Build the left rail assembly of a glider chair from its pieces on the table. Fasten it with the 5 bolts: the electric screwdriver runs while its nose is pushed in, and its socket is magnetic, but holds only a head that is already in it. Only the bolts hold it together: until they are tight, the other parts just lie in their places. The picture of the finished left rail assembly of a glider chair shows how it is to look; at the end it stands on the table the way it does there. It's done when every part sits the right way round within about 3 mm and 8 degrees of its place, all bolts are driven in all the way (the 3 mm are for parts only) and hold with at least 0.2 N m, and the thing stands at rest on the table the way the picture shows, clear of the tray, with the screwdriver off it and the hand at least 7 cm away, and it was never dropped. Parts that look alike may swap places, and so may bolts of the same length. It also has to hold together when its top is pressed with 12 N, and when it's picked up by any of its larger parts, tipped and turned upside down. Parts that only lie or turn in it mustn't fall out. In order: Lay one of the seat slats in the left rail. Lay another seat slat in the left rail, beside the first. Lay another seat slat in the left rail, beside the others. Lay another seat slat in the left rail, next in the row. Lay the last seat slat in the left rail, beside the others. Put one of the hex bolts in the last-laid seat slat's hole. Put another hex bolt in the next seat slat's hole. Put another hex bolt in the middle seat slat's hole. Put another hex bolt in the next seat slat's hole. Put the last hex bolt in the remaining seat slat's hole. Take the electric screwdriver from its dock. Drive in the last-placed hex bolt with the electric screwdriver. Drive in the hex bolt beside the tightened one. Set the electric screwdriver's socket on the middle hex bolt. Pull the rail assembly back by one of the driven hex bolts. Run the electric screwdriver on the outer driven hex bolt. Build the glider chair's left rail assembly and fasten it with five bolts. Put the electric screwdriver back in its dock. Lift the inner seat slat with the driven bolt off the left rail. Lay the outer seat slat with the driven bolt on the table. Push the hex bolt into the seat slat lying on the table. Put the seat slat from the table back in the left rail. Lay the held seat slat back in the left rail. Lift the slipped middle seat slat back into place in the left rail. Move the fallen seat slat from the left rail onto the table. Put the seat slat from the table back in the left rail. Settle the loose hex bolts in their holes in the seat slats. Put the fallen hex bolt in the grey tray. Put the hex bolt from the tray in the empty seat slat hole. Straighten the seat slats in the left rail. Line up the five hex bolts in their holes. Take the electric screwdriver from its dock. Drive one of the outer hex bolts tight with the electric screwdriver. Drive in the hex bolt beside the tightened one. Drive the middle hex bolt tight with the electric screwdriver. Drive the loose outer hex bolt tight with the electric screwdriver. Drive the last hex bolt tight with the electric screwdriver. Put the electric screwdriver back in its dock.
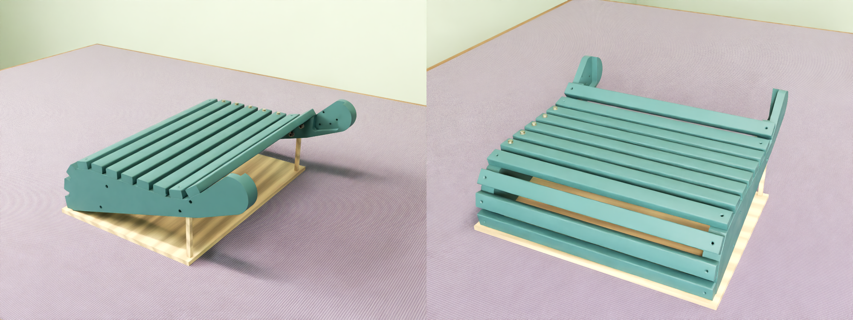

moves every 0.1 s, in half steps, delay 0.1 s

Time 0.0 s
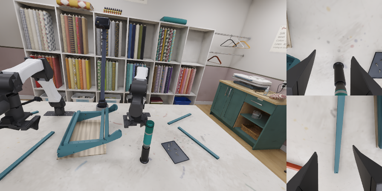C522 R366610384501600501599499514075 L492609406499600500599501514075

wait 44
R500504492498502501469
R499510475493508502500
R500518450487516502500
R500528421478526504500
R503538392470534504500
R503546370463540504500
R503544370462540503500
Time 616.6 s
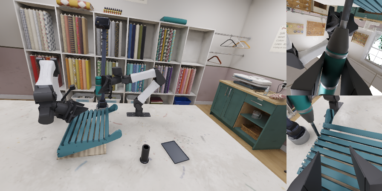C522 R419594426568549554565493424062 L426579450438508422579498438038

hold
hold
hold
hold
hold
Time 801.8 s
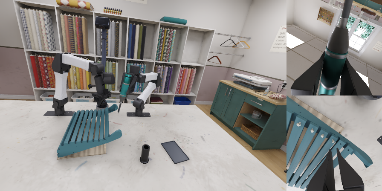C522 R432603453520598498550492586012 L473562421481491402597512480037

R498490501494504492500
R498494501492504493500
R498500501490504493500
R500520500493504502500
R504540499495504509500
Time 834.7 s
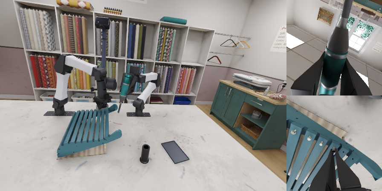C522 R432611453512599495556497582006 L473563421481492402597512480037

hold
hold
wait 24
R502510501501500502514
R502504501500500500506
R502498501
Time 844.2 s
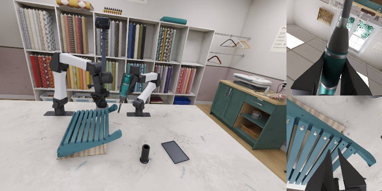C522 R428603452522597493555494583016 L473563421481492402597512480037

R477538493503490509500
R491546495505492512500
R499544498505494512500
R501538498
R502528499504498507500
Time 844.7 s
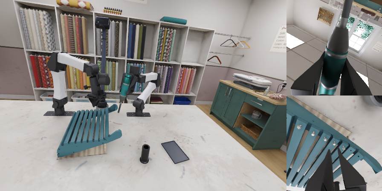C522 R424606451518598494552495585016 L473563421481492402597512480037

R501520498
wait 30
R502510499501502502500
R502504499500508500500
R503500497498514499500
R503500497498520499500
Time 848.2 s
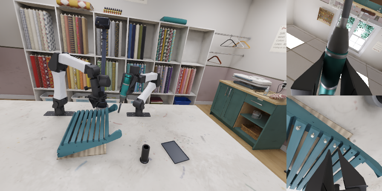C522 R424608451517598494553496585016 L473563421481492402597512480037

R503500497498522499500
R503500497
hold
hold
hold
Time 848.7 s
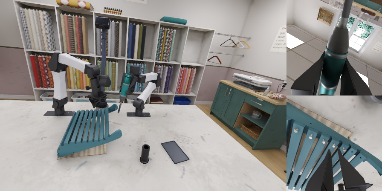C522 R425608451516598493559496581016 L473563421481492402597512480037

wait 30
R501506496499502502500
R502516499500500506500
R502522499502500509500
R502528499503500511500
R502530499503500511500
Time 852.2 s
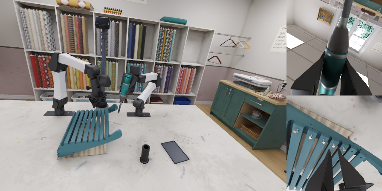C522 R425608451516598493560496580016 L473563421481492402597512480037

R503528497503500511500
hold
hold
R503510497
hold
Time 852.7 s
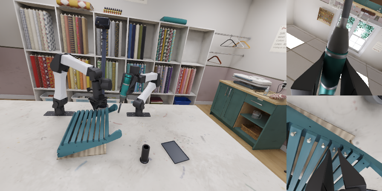C522 R425612451511599495560498580016 L473563421481492402597512480037

R503506497499500502484
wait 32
R502502499
R502494499499500498500
R502486499498500493500
R502482499
R502480499
hold
hold
R502482499498500493500
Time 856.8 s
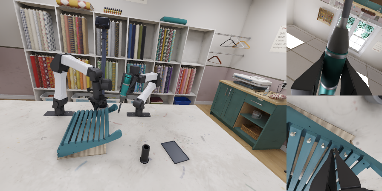C522 R425611451511599495560498580006 L473563421481492402597512480037

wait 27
R502486501
R504488501500504494500
hold
R504486501500506494500
R504484501
hold
hold
hold
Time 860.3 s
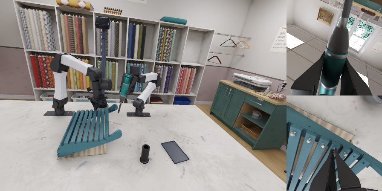C522 R425611451511599495561497579006 L473563421481492402597512480037

hold
hold
hold
hold
hold
hold
hold
hold
hold
hold
hold
hold
hold
hold
hold
hold
hold
hold
hold
hold
hold
hold
hold
hold
hold
hold
hold
hold
hold
hold
hold
hold
hold
hold
hold
hold
hold
R504484501500504494500
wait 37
R502486501
hold
hold
hold
hold
R502488501
R502500501500502500500
R502512499501500504500
R501518498502500507500
R501520498
hold
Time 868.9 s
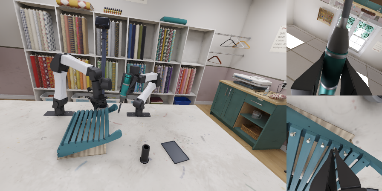C522 R425611451512599495561497579006 L473563421481492402597512480037

hold
hold
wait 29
R502512499501500504515
R502506499501500502506
R502500499500500500500
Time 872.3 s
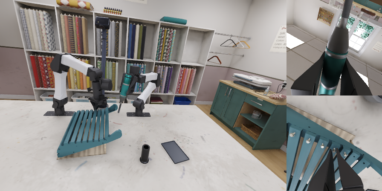C522 R425612451510599495561498579020 L473563421481492402597512480037

hold
R502492499499500496500
R502480501498500491500
R500464500496500486500
R500444500494500477500
R498430499491500472500
R498436501493500475500
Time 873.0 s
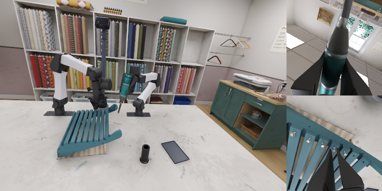C522 R425610451513599494561496579012 L473563421481492402597512480037

hold
hold
hold
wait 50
R500494500499500498504
R500492500501504498500
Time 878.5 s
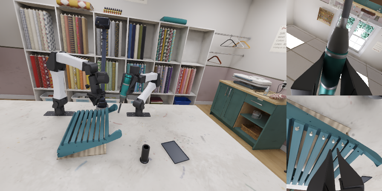C522 R425604452522597492561493579012 L473563421481492402597512480037

R502492501504510499500
R501494502510520501500
R501496502514532502500
R501494504519542506500
R501492502521552506500
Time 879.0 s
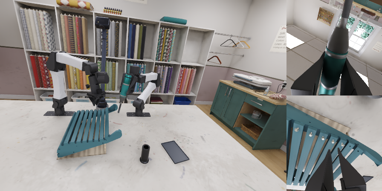C522 R425604452521597492564492577016 L473563421481492402597512480037

R503492503523556507500
R503490505525560507500
R501490504525562507500
R501490504525562507500
R503494503522556509500
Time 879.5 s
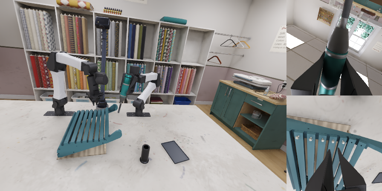C522 R424603451517598496581488557016 L473563421481492402597512480037

R507502504520548510500
R509514505519536514500
R509526505516526515500
R507530504514518517500
R506526502511512514500
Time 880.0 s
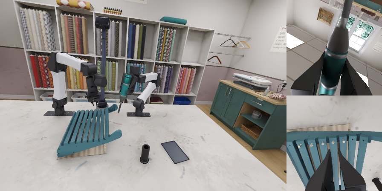C522 R425604451512599502593488535016 L473563421481492402597512480037

R506518502
R504508501507506506500
hold
hold
hold
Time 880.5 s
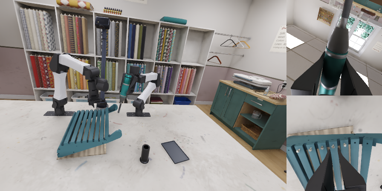C522 R425607452507600504594492532016 L473563421481492402597512480037

R504500499
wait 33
R502500499502502501500
R500500494498500501500
R498500491496498501500
hold
hold
R498500493496498501500
R498500493
hold
hold
hold
hold
hold
hold
hold
hold
hold
hold
hold
hold
hold
hold
hold
hold
hold
hold
hold
hold
hold
hold
hold
hold
hold
hold
hold
hold
hold
hold
hold
R499500496498498501500
R501508498499500504500
R502516501502500507500
R502522499503500509500
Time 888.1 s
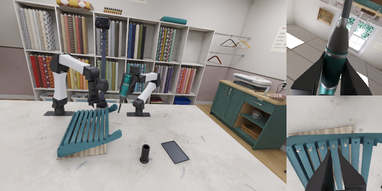C522 R425607451506600504594493532016 L473563421481492402597512480037

R501528498505500512500
R501530498505500512500
R501528498505500512500
hold
hold
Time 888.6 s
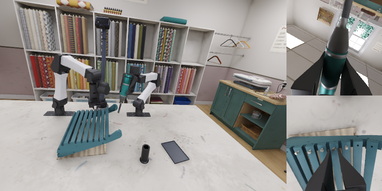C522 R425611451502600506595497532016 L473563421481492402597512480037

R501510498
hold
hold
R501506498501500502484
hold
hold
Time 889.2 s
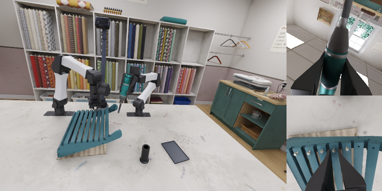C522 R425612451500600506595498532007 L473563421481492402597512480037

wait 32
R501502498500500500500
R502490499499500498500
R502482501498500493500
R502478501
R502478501497500491500
hold
hold
hold
hold
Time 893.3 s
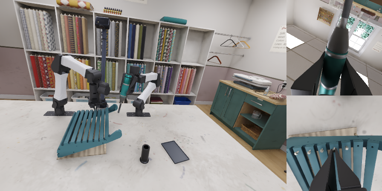C522 R425611451502600506595496532006 L473563421481492402597512480037

hold
hold
R500488500
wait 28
R502494501499500498500
R502508501501500502500
R502518501502500507500
R502522499503500509500
R502524499
hold
hold
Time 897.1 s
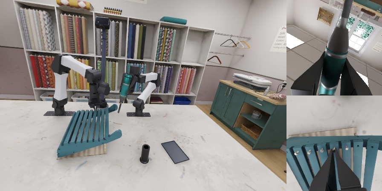C522 R425612451501600506595497532006 L473563421481492402597512480037

hold
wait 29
R502510499501500502514
R502504499500500500506
R502498501
hold
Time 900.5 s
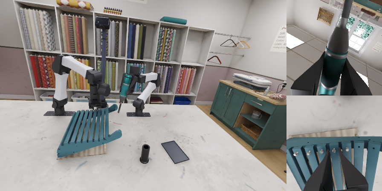C522 R425612451500600507595498532012 L473563421481492402597512480037

R502490501499500496500
R501478498497500491500
R501462498494500486500
R500442500492500477500
R500432500489500474500
R500440500490500476500
hold
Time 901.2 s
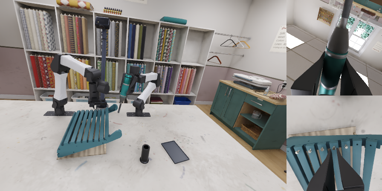C522 R425608451505600505595494532012 L473563421481492402597512480037

R500476500
hold
hold
hold
hold
hold
hold
hold
hold
hold
hold
hold
hold
hold
hold
hold
hold
R500490500
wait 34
R500490500499500496504
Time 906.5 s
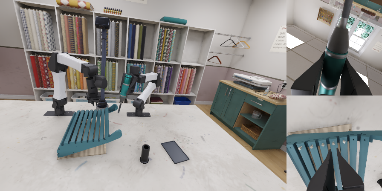C522 R425604451511599502594489532012 L473563421481492402597512480037

hold
R499488502500498494500
R499496504502498494500
R501510502504498499500
R501520502505498504500
R501530504508498509500
R499536504507498510500
R499538504509498513500
R499534504
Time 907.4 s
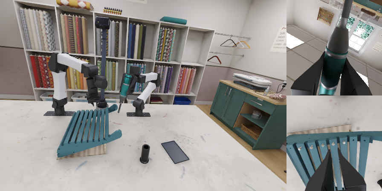C522 R425605451510599503594490532016 L473563421481492402597512480037

R499526502
R499518502505498506500
hold
hold
hold
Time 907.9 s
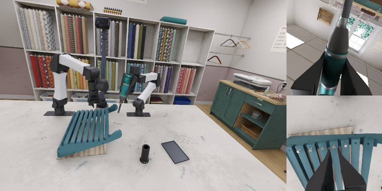C522 R425608452506600505594493532016 L473563421481492402597512480037

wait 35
R501506498501502502500
R502502494496506501500
R502500492
hold
R502500492496506501500
hold
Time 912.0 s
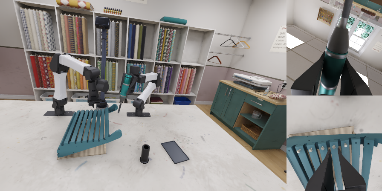C522 R425608451506600504595493531016 L473563421481492402597512480037

R502500494
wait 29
R501502496
R501510498501502504500
R502518499502500507500
R502522499503500509500
R502528499
R502530499505500512500
R502526499
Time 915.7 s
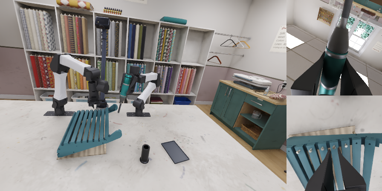C522 R425609451504600505595495530016 L473563421481492402597512480037

hold
hold
hold
R502510499501500502484
hold
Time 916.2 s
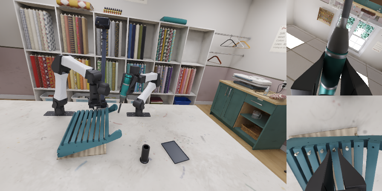C522 R425612451501600506595498530016 L473563421481492402597512480037

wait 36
R502500499500500500500
R502488501497500495500
R502482501498500493500
R502478499497500491500
R502478499
hold
hold
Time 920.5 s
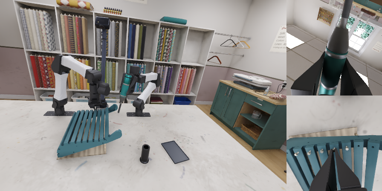C522 R425611451501600506595497530005 L473563421481492402597512480037

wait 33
R502490499
R501496498499496498500
R501498498501494498500
hold
hold
hold
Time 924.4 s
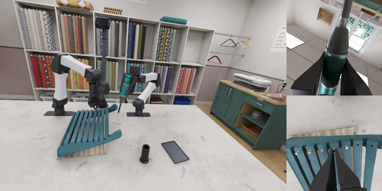C522 R425610451502600505595496531005 L473563421481492402597512480037

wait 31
R502500499500498500500
R501506498501498502500
R500516500503500505500
R500520500504500507500
R500524500503500509500
R500524500
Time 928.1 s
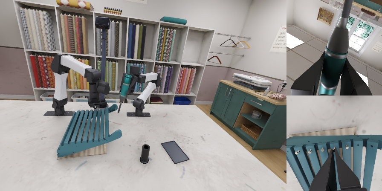C522 R424610451502600505595496532005 L473563421481492402597512480037

hold
hold
hold
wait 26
R501514498503500505514
R501506498501500502507
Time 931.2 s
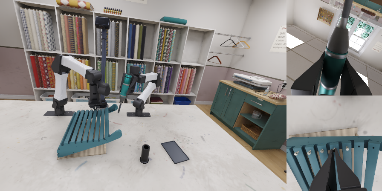C522 R425612451500600506595498532005 L473563421481492402597512480037

R501498498500500500500
R501492498499500498500
R502490499
R502478499496500493500
R501464498494500486500
R501444498492500479500
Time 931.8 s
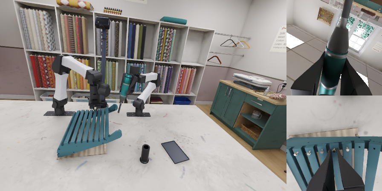C522 R424612451500600506595498532012 L473563421481492402597512480037

R500428500490500472500
R500432500489500474500
R500448500
hold
hold
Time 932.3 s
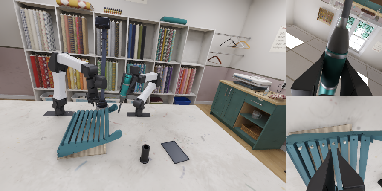C522 R424604451511599502594489532012 L473563421481492402597512480037

hold
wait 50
R496492501498496499540
R486494506495490503540
R474496509490480505540
R462496510485466508523
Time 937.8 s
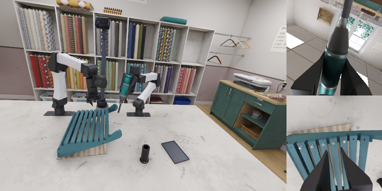C522 R424604451511599502594489532039 L473563421481492402597512480037

R451496511483454509500
R441494510478446510500
R436494506478442512500
R434492504475438514500
R437490500475436515500
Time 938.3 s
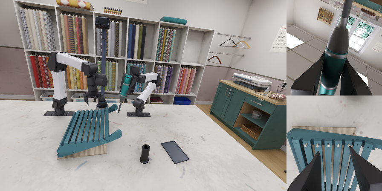C522 R420603453509600497586494550062 L473563421481492402597512480037

R440490499475436515500
R443490496475436515500
R443490494475436515500
R444490492475436515500
R447488490474436517500
